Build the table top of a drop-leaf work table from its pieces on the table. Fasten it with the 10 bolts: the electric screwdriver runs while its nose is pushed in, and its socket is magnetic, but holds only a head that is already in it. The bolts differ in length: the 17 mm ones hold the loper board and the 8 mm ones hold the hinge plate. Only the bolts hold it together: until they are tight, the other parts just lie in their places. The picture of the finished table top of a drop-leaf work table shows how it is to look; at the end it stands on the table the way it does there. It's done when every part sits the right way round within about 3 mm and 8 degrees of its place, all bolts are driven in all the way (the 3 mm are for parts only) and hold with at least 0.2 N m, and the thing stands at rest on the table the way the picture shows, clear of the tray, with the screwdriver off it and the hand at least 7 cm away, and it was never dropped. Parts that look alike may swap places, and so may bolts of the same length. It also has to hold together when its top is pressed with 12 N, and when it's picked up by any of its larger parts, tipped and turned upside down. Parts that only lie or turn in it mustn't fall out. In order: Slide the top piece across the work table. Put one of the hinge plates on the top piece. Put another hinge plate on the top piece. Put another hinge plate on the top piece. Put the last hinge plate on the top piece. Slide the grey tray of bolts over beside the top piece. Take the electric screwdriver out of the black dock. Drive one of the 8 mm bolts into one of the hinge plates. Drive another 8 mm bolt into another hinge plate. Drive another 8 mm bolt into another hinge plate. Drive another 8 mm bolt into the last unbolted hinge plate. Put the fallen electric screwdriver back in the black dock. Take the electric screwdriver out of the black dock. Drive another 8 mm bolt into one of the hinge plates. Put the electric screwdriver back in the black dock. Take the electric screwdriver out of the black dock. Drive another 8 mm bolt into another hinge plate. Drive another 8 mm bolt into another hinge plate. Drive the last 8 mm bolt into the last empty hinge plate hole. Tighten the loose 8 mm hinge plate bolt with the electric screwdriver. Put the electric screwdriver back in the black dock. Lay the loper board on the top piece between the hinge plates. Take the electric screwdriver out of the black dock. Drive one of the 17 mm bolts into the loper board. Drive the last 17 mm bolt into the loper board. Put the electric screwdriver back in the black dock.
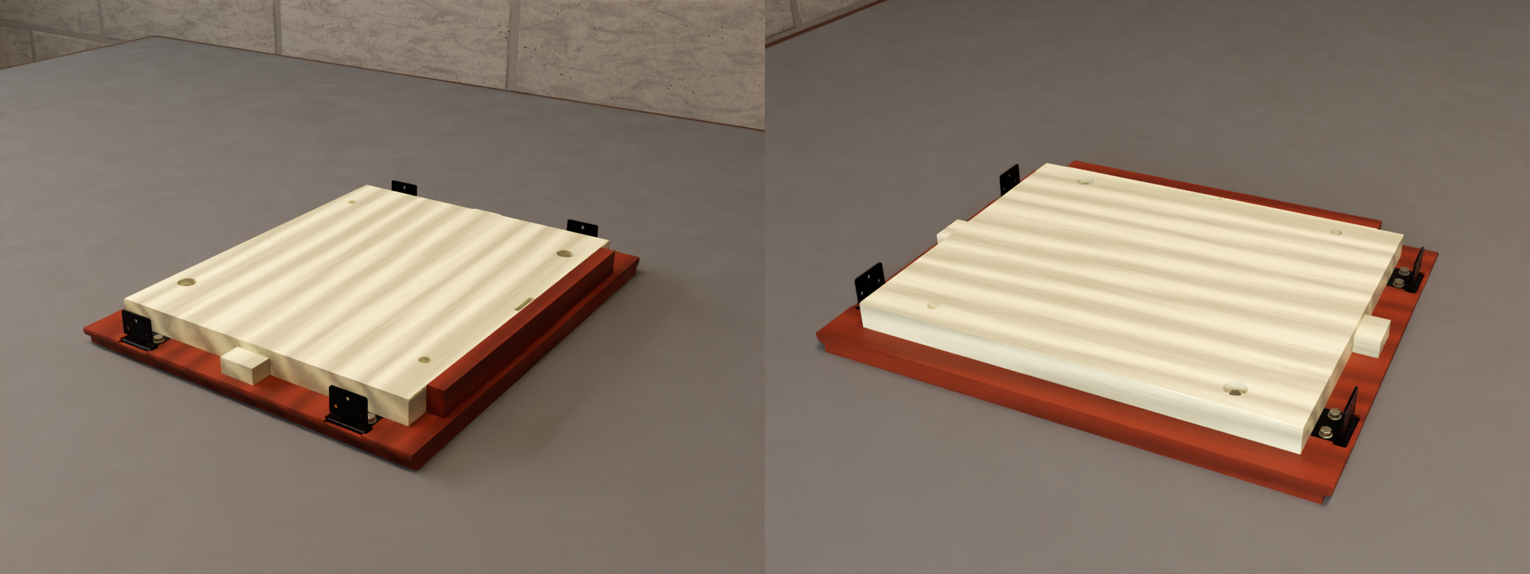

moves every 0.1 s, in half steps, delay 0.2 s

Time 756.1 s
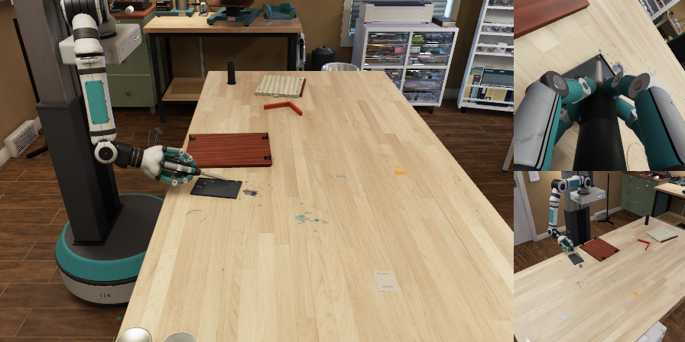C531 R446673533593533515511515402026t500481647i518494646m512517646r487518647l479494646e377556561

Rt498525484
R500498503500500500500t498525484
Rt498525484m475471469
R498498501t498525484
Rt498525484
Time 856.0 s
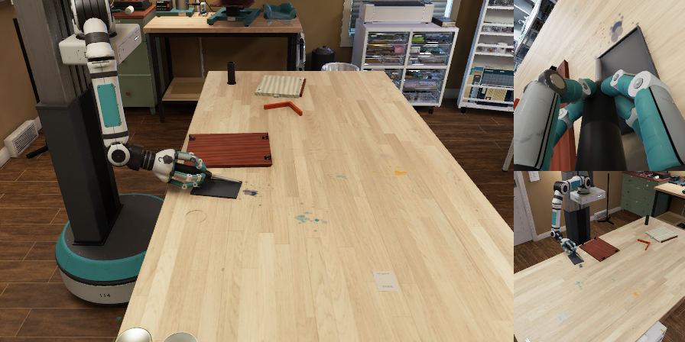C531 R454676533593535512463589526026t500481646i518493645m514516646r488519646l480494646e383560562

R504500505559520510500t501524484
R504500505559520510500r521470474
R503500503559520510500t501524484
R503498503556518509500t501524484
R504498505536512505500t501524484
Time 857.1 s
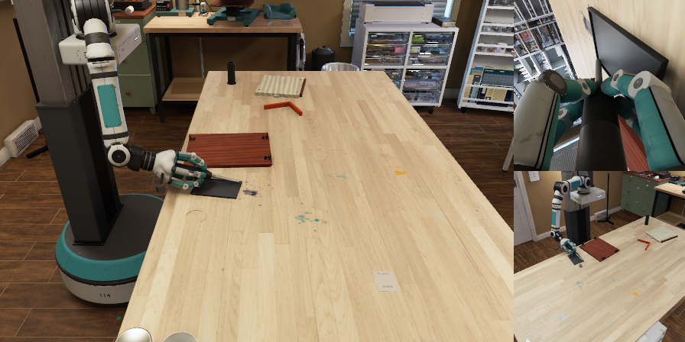C531 R454676533592536513474534590026t500481646i518492645m514516646r488519646l480494646e383560562

R496488498t501524484
R495478497493494504500t501524485l536510473
R496468495479490510500t501524485
R503460497466484516500t501524485
R508456501454478524500t501524485m475470470
R513454502447472528500t501524485i465513471
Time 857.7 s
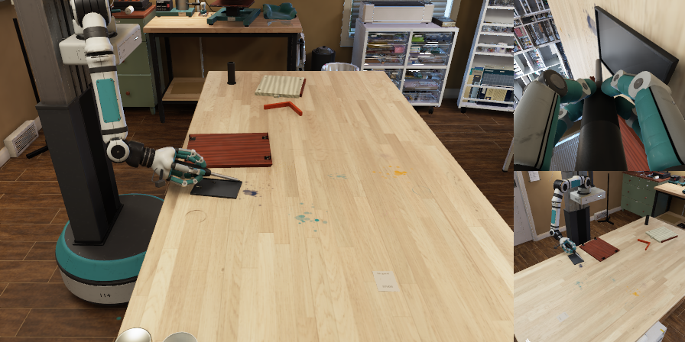C531 R454673532591540514469539587026t500481646i518493645m514516646r487519646l480494646e383555563

R517454504447468528500t501524485
R521456506448464529500t501524485
R524458506451460529500t501524485
R525460507455458531500t501524485
R528464508458456531500t501524485
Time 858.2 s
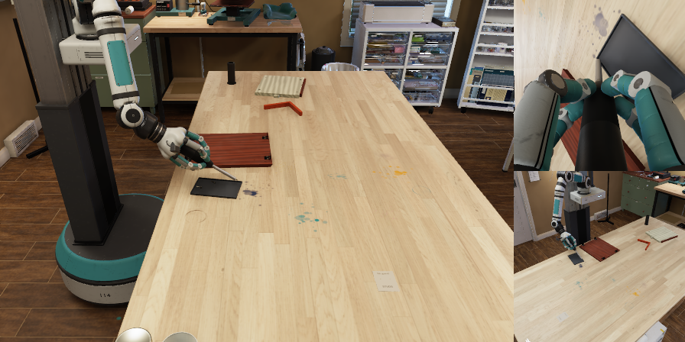C531 R457663532574567511438561550026t500481646i518493645m514516646r487519646l480494646e388533572

R532466509461454531500t501524485
R532468509464452532500t501524485
R533470511467450532500t501524485l536510472
R535474509469448532500t501524485
R536478511475446532500t501524485
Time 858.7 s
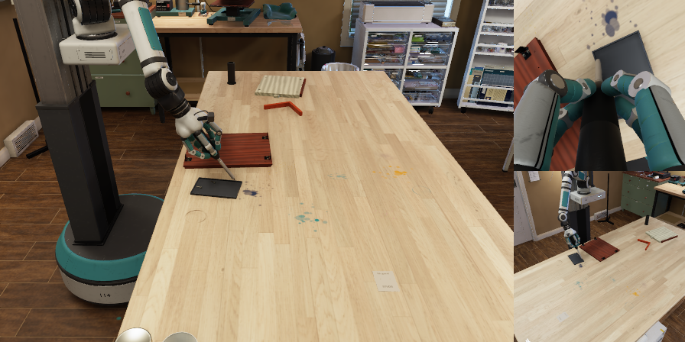C531 R465655534547588507412547494026t500481646i518493645m514516646r487519646l480494646e397522584

R536482511479444534500t501524485
R533484511482446534500t501524485
R530486511485450532500t501524485
R525492510491458526500t501524485
R517494507495470518500t501524485
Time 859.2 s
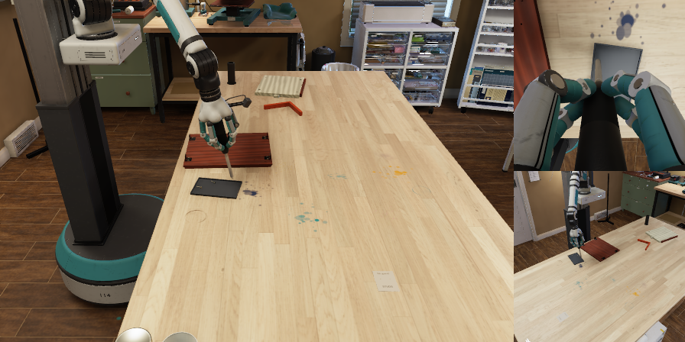C531 R474650536516599501420514442026t500481646i518493645m514516646r487519646l480494646e408524591

R510494505496482511500t501524485
Rt501524485
Rt501524485
Rt501524485
R498496501t501524485l536511473
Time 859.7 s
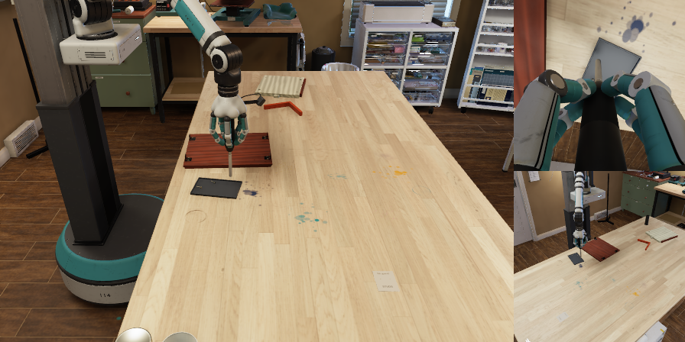C531 R478649537500600498435499424026t500481646i518493645m514516646r487519646l480494646e414530593

Rt501524485r522470474
Rt501524485
Rt501524485
Rt501524485
Rt501524485
Rt501524485
Rt501524485
Rt501524485
Rt501524485
Rt501524485
Rt501524485
Rt501524485
Rt501524485
Rt501524485
Rt501524485
Rt501524485
Rt501524485
Rt501524485
Rt501524485
Rt501524485
R495492504t501524485
R492478512t501524485
R487464527t501524485
R475458548500498500500t501524485m476470471
R464464566t501524485
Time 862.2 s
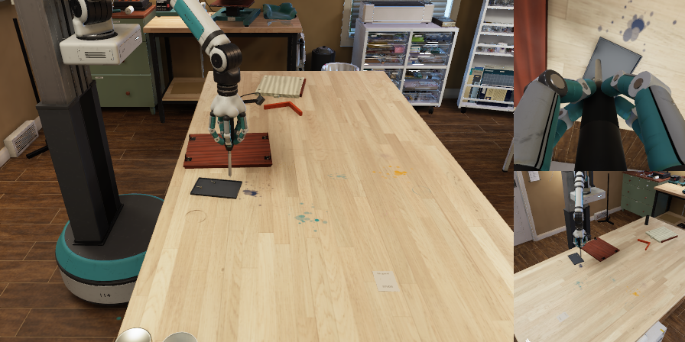C531 R478648538500600498435499424026t500481646i518493645m514516646r487519646l480494646e413528594

R456476578500496500500t501524485
R453488583t501524485
R453494586501496502500t501524485
R453496586501496502500t501524485
R452496585501496502500t501524485
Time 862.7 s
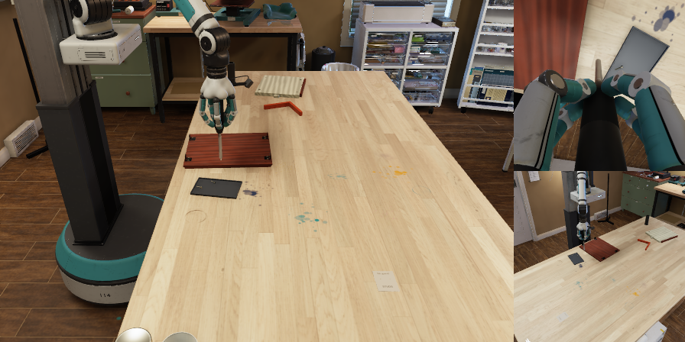C531 R469641555501600498437499422026t500481646i518493645m514516646r487519646l480494646e407511604

R452496585t501524485
R453496586500496500500t501524485
R453496586500496500500t501524485
R455496585501496502500t501524485
R455496585503496500500t501524485
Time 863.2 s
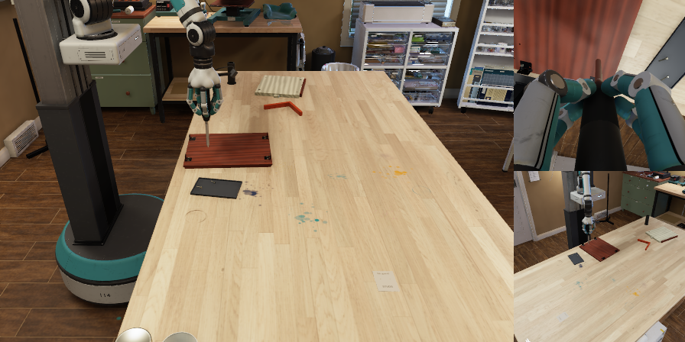C531 R457641576500600498440499420026t500481646i518493645m514516646r487519646l480494646e400500615

R455498585503496500500t501524485
R455500582t501524485
R458504574500498500500t501524485
R465510563500498500500t501524485l536512473
R477516541501498502500t501524485
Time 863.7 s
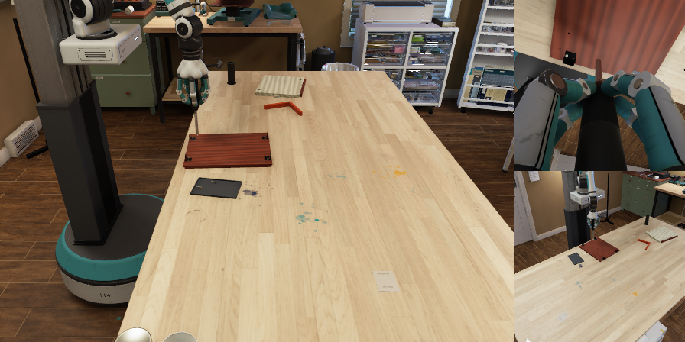C531 R445641600501600498443499418026t500481646i518493645m514516646r487519646l480494646e394492626

R487520519t501524485
R494518505t501524485
R496510501t501524485
R497502500t501524485
Rt501524485
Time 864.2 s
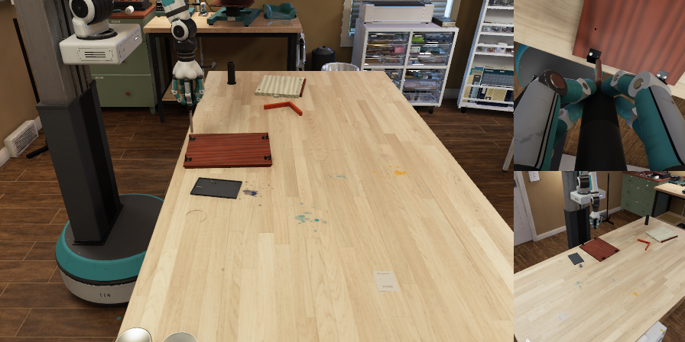C531 R439646612500600498444499417026t500481646i518493645m514516646r487519646l480494646e395493629

R499498498t501524485
Rt501524485
Rt501524485l536511472
Rt501524485
Rt501524485
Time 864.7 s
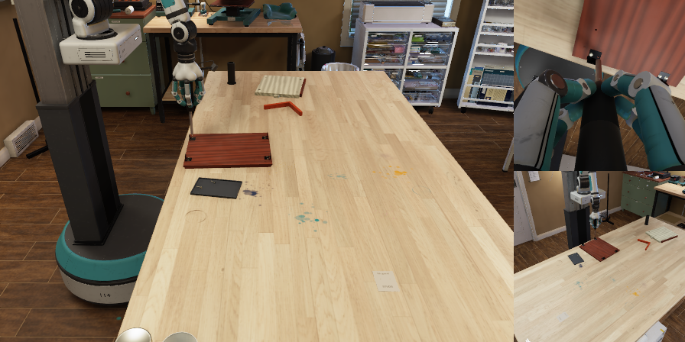C531 R439647612500600499444499417026t500481646i518493645m514516646r487519646l480494646e396493629

Rt501524485
Rt501524485
Rt501524485m475470471
Rt501524485r522470473
Rt501524485
Rt501524485
Rt501524485
Rt501524485
Rt501524485
Rt501524485
Rt501524485
Rt501524485
Rt501524485
Rt501524485
Rt501524485
Rt501524485
Rt501524485
R499500498t501524485
R499506498t501524485
R497508500t501524485
R496508501t501524485
R497508500502500499500t501524485m474471471
R497506500t501524485
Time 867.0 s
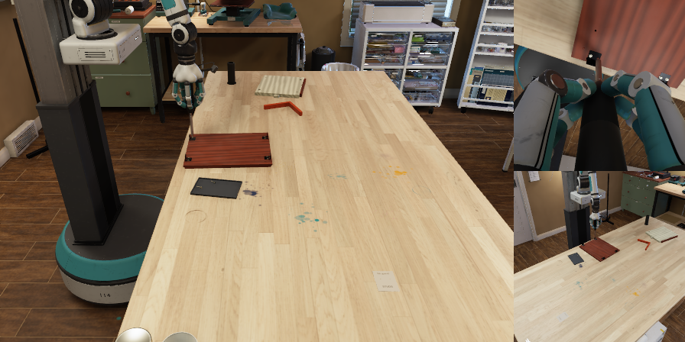C531 R439649612500600499444499417026t500481646i518493645m514516646r487519646l480494646e397494628

R499504498t501524485
R497504500t501524485
R499504498t501524485
R497502500t501524485
R497502500t501524485
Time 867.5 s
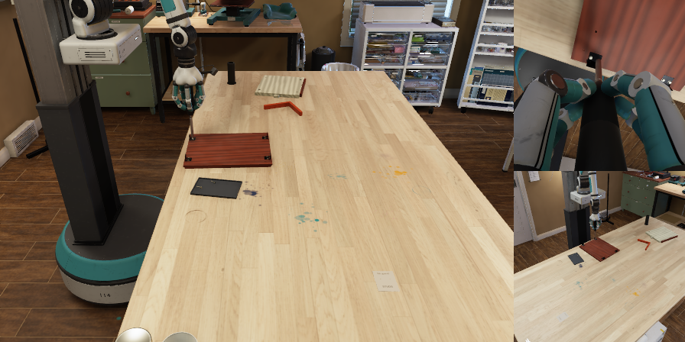C531 R439651612501600499444500417026t500481646i518493645m514516646r487519646l480494646e399495627

Rt501524485
R497496500t501524485
Rt501524485
Rt501524485
Rt501524485
